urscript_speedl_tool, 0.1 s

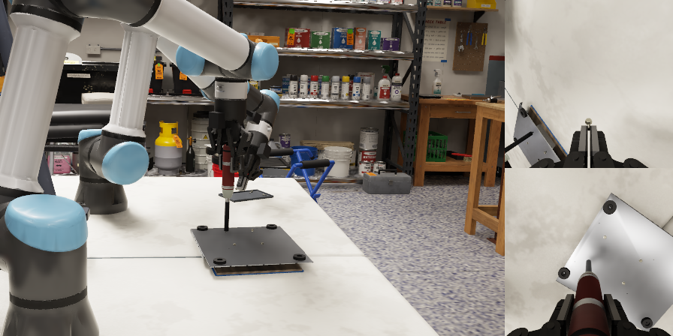R -45 281 1493, 0 100 0, 72 0 -69, 32. L -13 396 1786, -24 79 -56, 53 59 60, 2. Camera 485, 1 19 98, 100 -4 0

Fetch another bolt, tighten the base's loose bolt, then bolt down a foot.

speedl(in_tool([0.000, 0.000, 0.000, 0.00, 0.00, 0.00]), a=5) # right
rq_move(189) # right
speedl(in_tool([-0.059, -0.070, 0.061, 0.41, 0.01, -1.03]), a=5) # left
rq_move(255) # left
